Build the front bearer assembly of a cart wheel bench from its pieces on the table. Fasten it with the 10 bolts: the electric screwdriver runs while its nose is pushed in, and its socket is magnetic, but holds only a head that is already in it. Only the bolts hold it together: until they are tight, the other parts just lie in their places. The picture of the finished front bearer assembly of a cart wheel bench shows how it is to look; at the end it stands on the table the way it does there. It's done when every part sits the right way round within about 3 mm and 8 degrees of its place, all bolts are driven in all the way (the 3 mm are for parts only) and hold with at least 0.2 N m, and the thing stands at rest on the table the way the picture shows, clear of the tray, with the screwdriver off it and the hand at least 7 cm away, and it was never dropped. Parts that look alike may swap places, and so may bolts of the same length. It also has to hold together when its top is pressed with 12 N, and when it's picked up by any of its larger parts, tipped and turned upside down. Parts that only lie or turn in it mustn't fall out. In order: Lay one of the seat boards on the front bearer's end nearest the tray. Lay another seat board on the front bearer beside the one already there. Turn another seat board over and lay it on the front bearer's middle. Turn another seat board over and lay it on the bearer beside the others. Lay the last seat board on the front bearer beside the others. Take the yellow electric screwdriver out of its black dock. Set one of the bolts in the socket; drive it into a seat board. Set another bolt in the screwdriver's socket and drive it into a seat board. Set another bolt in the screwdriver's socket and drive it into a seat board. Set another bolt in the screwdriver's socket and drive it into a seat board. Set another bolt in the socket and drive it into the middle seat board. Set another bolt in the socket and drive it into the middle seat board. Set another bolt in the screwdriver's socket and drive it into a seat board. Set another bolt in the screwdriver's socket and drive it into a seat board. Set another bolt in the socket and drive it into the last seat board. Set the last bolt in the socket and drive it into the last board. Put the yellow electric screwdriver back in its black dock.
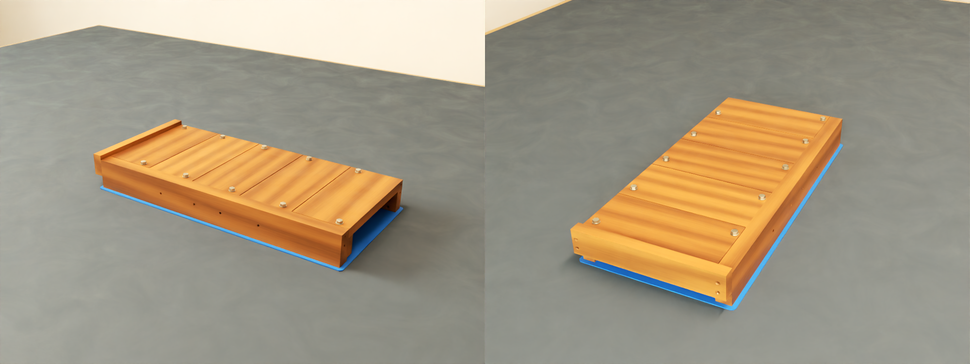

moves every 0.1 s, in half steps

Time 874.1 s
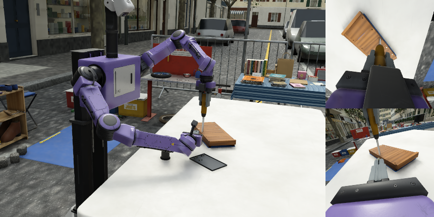C516 R544636615532508594595501468002e445611557 L556611655502600500421502561029e523531728

hold
L502512501
hold
hold
hold
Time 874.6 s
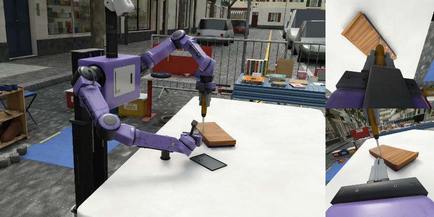C516 R544636615532508594595501468002e445611557 L556611655502600500421501561029e524531728

L500512500
hold
hold
hold
hold
